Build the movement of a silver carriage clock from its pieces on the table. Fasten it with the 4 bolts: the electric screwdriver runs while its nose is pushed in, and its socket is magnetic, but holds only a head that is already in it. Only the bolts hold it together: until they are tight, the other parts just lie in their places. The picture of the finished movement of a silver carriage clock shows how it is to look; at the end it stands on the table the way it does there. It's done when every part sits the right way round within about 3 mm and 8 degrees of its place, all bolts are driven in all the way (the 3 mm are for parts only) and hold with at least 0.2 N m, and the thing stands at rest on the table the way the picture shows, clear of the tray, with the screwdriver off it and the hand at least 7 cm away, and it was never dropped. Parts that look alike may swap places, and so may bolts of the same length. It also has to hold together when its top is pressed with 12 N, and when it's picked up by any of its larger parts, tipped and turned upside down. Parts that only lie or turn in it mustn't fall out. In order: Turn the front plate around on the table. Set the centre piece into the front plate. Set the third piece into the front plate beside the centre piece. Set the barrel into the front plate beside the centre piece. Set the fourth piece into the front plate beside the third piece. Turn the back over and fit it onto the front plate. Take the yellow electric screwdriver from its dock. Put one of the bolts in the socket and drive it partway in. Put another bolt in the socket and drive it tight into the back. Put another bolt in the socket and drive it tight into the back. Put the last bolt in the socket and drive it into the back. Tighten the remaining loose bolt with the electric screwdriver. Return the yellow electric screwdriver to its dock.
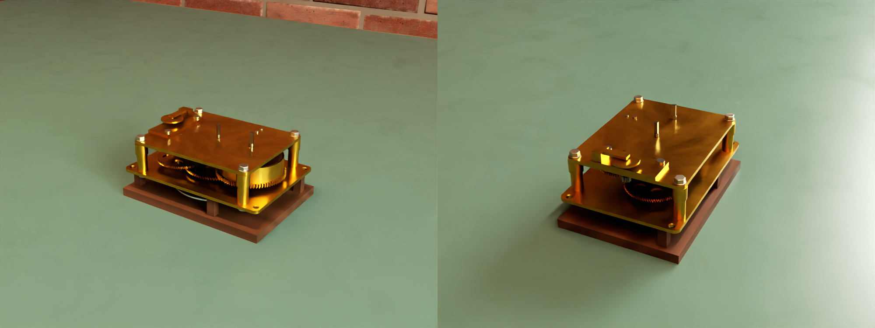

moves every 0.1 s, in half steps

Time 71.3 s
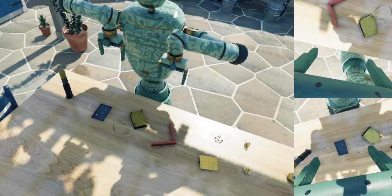C546 R460660477499600501592501460110e403612521 L534670443499600500409499541110e603632448

hold
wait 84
E499513
E497536
E495556
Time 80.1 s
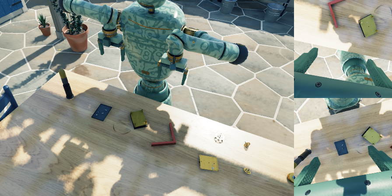C546 R460660477499600501592501460110e403612521 L534670443499600500409499541110e603632448

E495559
E496542
hold
hold
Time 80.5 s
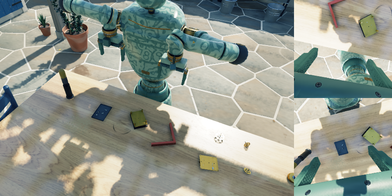C546 R460660477499600501592501460110e403612521 L534670443499600500409499541110e603632448

hold
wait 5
R501496502 L501496502
R501486502 L501486502e503478507
R502472504 L502472504e504458514
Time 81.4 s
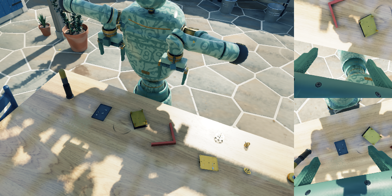C546 R460659477499600501592501460110e403611521 L534669443499600500409499541110e603630448

R502460505498500501500 L502458504498500501500e504442518
R502452504e508456512 L502450504e504436518
R500442500e510446513 L501442502e502428519
R500434500e511434515 L500436500e500422520
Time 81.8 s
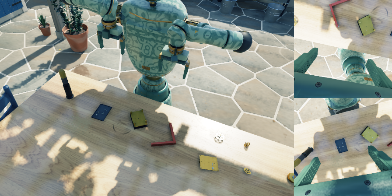C546 R460648477499600500592501460110e405601524 L534658443499600500409499541110e604617453

R501432502e511428515 L499432503e499418518
R501430502e509426511 L501428502e500416515
R501430502e506426508 L500430500e501418513
R500436500e502428505 L500436500e501422508
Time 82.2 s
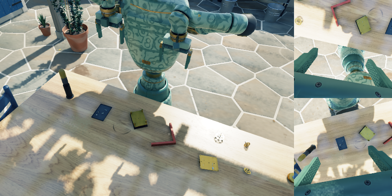C546 R461634477499600500592501460110e409587528 L534644443499600500409499541110e603600457

R499444498e500432500 L500444500e502428504
R500454500e497442497 L500456500e502438499
R500466500e493452494 L499466498e503450497
R499478498e490466492 L499478498500500500500e501464493
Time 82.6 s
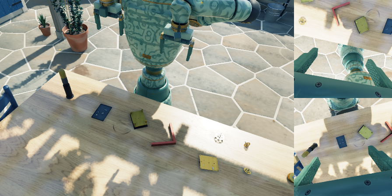C546 R461624477499600500592501460110e411576529 L534634443499600500409499541110e603588460

Re490480492 Le503478492
hold
R500500500500500500500
hold
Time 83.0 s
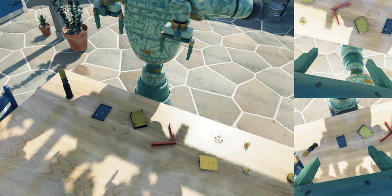C546 R460623477499600501592501460110e410574529 L534633443499600500409499541110e603585459

hold
hold
B501501500
B504504500
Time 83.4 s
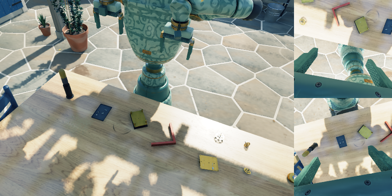C546 R460623477499600500592501460110e410574528 L534633443499600500409499541110e603585459

R500500500 B509509500
B513514500
B517518499
B521521499
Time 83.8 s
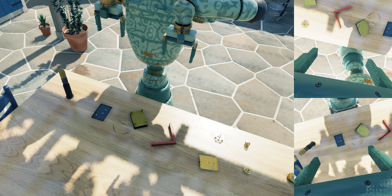C546 R463623470499600500592501460110e413574522 L536633436499600500409499541110e606585452

B524524499
B525525500
B526526500
B526526499
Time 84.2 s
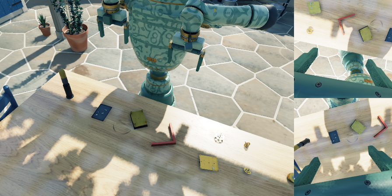C546 R468623456499600500591501460110e418574508 L541633422499600500409499541110e611585438

B524524499
B521522500
B518519500
B514514499
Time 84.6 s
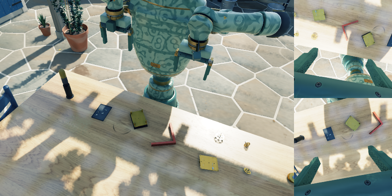C546 R473623443499600501591501459110e423574496 L546633409499600500409499541110e616585426

B509509500
hold
hold
hold
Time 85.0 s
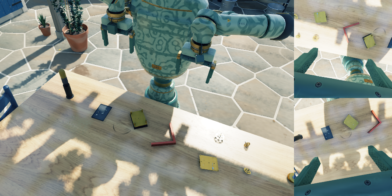C546 R474623441499600501591501459110e424574493 L547633407499600500409499541110e617585423

hold
hold
hold
hold
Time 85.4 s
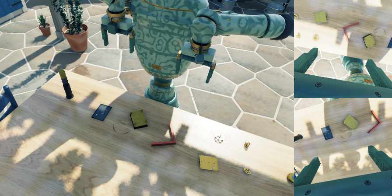C546 R474623440499600501591501459110e424574493 L547633407499600500409499541110e617585423

hold
hold
hold
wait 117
L498502501500504500500
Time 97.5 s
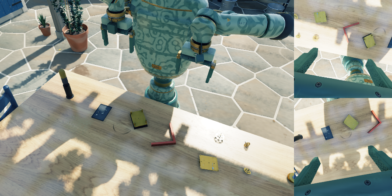C546 R474623441499600500591501459110e424574493 L547633407499600500409499541110e617585423

L495508498500510500500
L489518494501518502500
L481526493503526501500
L476536491503534501500e480534476
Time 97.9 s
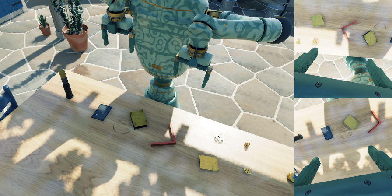C546 R474623441499600500591501459110e424574493 L544637405499600501416498555110e615588421

L472544491503540503500
L469554490504548505500
L465564492505554506500e475566474
L463570495504558509500
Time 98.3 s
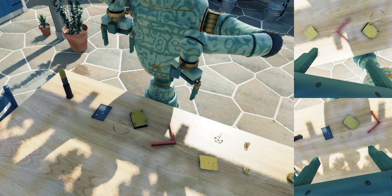C546 R474623441499600500591501459110e424574493 L537650403497600506441493581110e609598415

L460578499505560511500e475584479
L461582502506562513500
L464592508507562515500e479598492
L468596512507560516500e484608499
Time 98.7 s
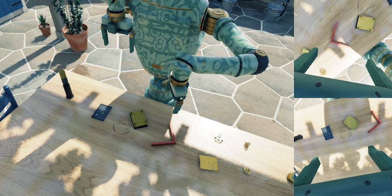C546 R474623441499600500591501459110e424574493 L528668404492599513484486598110e604616412

L471598513506558519500
L479598516506554519500e494602516
L484596523505550520500e496602524
L490594527505546520500e499598531
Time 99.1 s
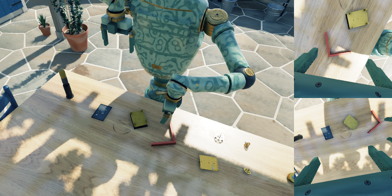C546 R474623441499600500591501459110e424574493 L524688408485596523525482595110e602638414

L496590526504542518500e501588537
L501584526503536516500e505578540
L505578526503530516500e508570541
L510568526503526512500
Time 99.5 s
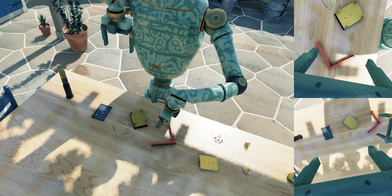C546 R474623441499600501591501459110e424574493 L524706413481593530550483585110e602655422

L511556524502520510500e507548534
L509544520502516508500
L507532515501510506500
L506518508499506503500
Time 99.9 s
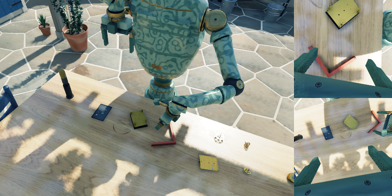C546 R474623441499600500591501459110e424574493 L525714416479592533559485579110e603663428

L504508505
L501502502
Le498506505
hold
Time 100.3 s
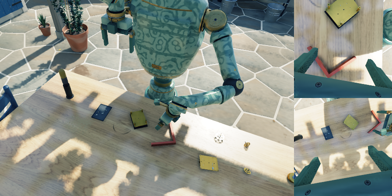C546 R474623441499600500591501459110e424574493 L526715417479592533560485579110e604664429

hold
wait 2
R505500502501500497500
R514502502501500493500
R523506503500502487500e497508497
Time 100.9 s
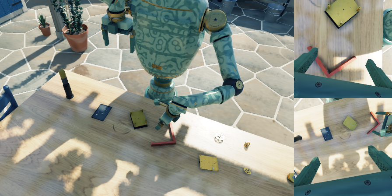C546 R475623441501600501591499459110e424575493 L526715417479592533560485579110e603664429

R532506503502504481500
R541506503503504477500e494512496
R553504505504506470500e492514497
R561502507506508464500e489518496
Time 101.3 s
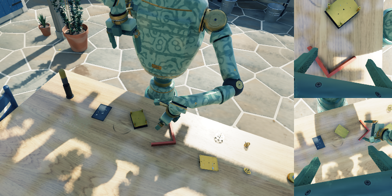C546 R484624441518598503589485456110e423577492 L526715417479592533560485579110e603664429

R570496508508512459500e489524494
R577488509510516454500e487528495
R581478509515520447500e484532494
R585464507519524441500e484534494
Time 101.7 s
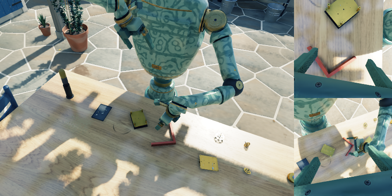C546 R499622443549587506574462445110e420583490 L526715417479592533560485579110e604664429

R586452505525528438500e484536494
R581438500532532435500e484540494
R573422491538536430500e483542497
R560412481548542427500
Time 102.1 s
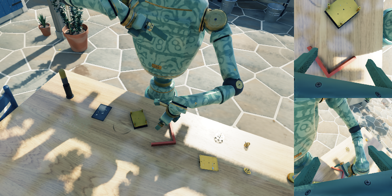C546 R516609442584554506538450422110e418590489 L526715417479592533560485579110e603664429

R542404467556544426500e481550498
R522400452564546424500 Le500500500
R499408439572548426500e484550503
R475424421582548425500 Le503508497
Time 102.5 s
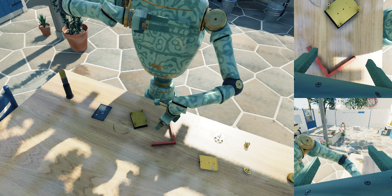C546 R521590432599506488489486402110e414600488 L526716417480592533560485579110e603664430

R453436407587548425500e485548507
R434470398592548427500
R413490392594550431500
R402524395592550436500
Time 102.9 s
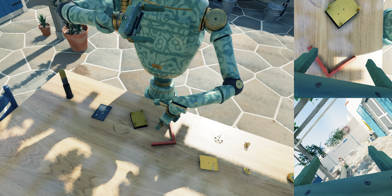C546 R507582411583478449469558425110e412609490 L526715417479592533560485579110e603663430

R393550401592550441500e489548509
R389576416591550445500
R396602440591546454500e492544510
R405616466591544458500e492540512
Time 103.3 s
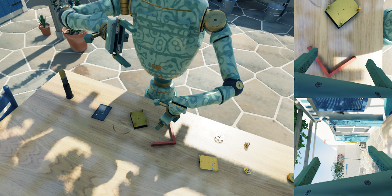C546 R485598393553498415486598488110e410617492 L526715417479592533560485579110e604664429

R419630495591538463500e495538513
R432634520589534468500e493532514
R447632542587528473500e495530513
R457624559582524478500e495528513
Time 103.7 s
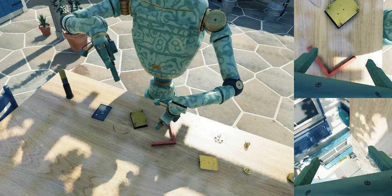C546 R471622396537537415511589544110e408625495 L526715417479592533560485579110e603664429

R466610575578518482500e495524513
R474598587574512488500e495524513
R479582593568508491500e497522512
R482568596563504493500e499520512
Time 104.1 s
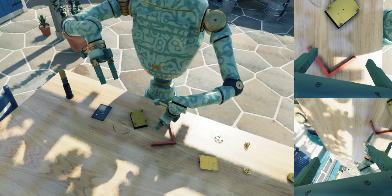C546 R464647415536576446528547584110e407631499 L526715417479592533560485579110e604664429

R485554593557500496500e499518512
R485542588552496498500e500516509
R485534582544494500500e500514509
R483524574538494500500e498514510
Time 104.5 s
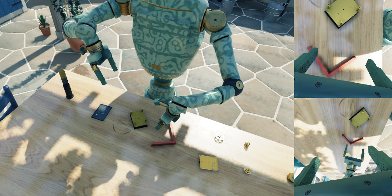C546 R461656433538589476528513595110e406635502 L526715417479592533560485579110e603664429

R483518565533492500500e500512509
R486514555528492503500e501510506
R488508545521492503500e500508504
R489508538518492501500e500508504
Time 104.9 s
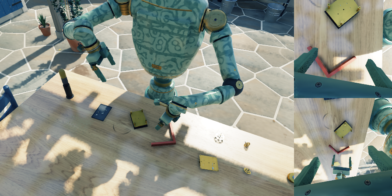C546 R458659445538592496523495597110e406637504 L526715417479592533560485579110e603664429

R490506531513494500500e500506504
R491502524510494502500
R494502516507496501500e501502502
R497500508
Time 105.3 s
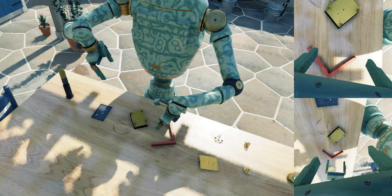C546 R456660450538593504519488597110e406638505 L526715417479592533560485579110e603664429

hold
hold
hold
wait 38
R497500503 L500500500500498500500
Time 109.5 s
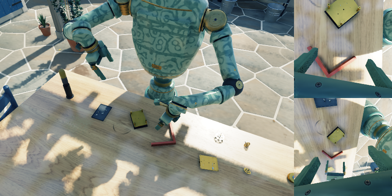C546 R456660450538592505519487597110e406638505 L526715417479592533560485579110e603664429

R490500507 L497500503501492497500
R475498513500500500490 L492500506501482493500
R455498523 L485500511500470487500
R440500532500500500487 L482502513502456481500
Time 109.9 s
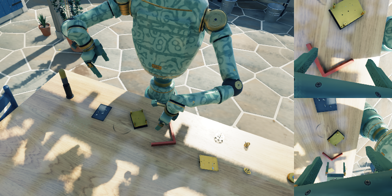C546 R449660453538592505519487597093e404637510 L524716418481593530544481588110e602664429

R434500534 L477504517503446479500
R442500533502498499497 L475504518503440477497
R458498524e490496531 L475504518503436477500
R477498513 L475504518501436478500
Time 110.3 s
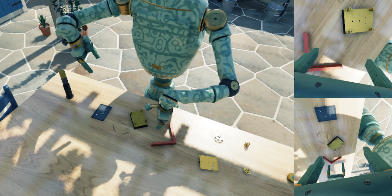C546 R438660459538592506518486597090e400636519 L519717422484596525498475597107e598663427

R491500504501500502500 L475504518500438480500
L475504518500436480500
L473504519500436480500e469506499
L475504518499436483497
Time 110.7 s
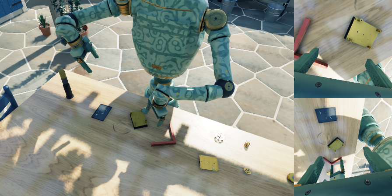C546 R437660459538592506518486597090e400635520 L514718426489598518452479585107e592664426

L473504519497434484500
R501498502 L474502516498434486500
L474502516496434486500
L473504519496434486500
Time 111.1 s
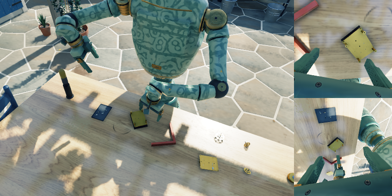C546 R437660460538592506518486597090e400635520 L508719429492599511416488552104e585664426

L475502518495436489500
L475502518495434489497
L475504518495434489500e464506508
L475504518494434492500
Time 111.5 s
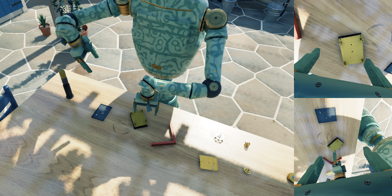C546 R437660460538592506518486597090e400635520 L503720433497600505400497507101e577664426

L473506519492436493500
L472512521493446494500
L471524522495466498500
L472532521497482499500
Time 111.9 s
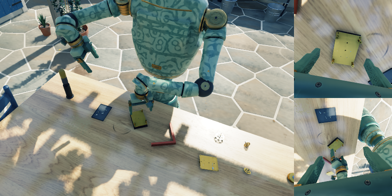C546 R437660460538592506518486597090e400635520 L497724438500600500403500474101e569666429

L478528519
L484520514
hold
hold
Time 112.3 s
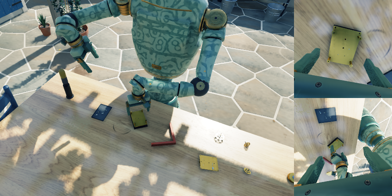C546 R437660460538592506518486597090e400635520 L494727440500600500404500472101e565668432

hold
L500500500
hold
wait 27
L500498500500500500503
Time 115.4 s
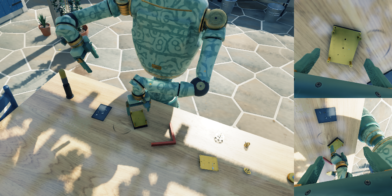C546 R437660460538592506518486597090e400635520 L494727440500600500404500472101e565668432

L500502500
L500508500500500500493
L503518501
L503528501
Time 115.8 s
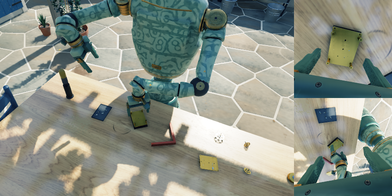C546 R437660460538592506518486597090e400635520 L494730440500600501404500472097e565668432

L502540499
L501546497498500501497
L501546497498500501507
L500540500
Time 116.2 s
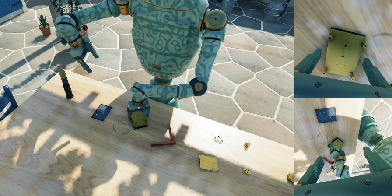C546 R437660460538592506518486597090e400635520 L494740439500600500404500472094e565671436

L500528500
L502516499
L500506500
L500502500
